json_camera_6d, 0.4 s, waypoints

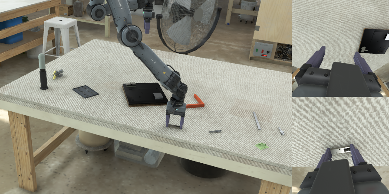R 146 144 1706, -6 89 45, 98 14 -14, 61. L 4 -443 2176, -6 89 45, 7 45 -89, 94. Base. Camera 1663, 6 -89 -45
{"right": {"position": [0.146, 0.144, 1.706], "rotation": [0.183, -0.436, 0.881, 0.981, 0.135, -0.137], "gripper": 0.061}, "left": {"position": [0.004, -0.443, 2.176], "rotation": [0.996, 0.018, 0.091, 0.073, 0.452, -0.889], "gripper": 0.094}, "base": [0.000, 0.000, 0.000]}

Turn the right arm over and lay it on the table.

{"right": {"position": [0.146, 0.134, 1.702], "rotation": [0.185, -0.437, 0.881, 0.981, 0.131, -0.141], "gripper": 0.051}, "left": {"position": [0.002, -0.434, 2.184], "rotation": [0.997, 0.008, 0.071, 0.058, 0.489, -0.870], "gripper": 0.094}, "base": [0.000, 0.000, 0.000]}
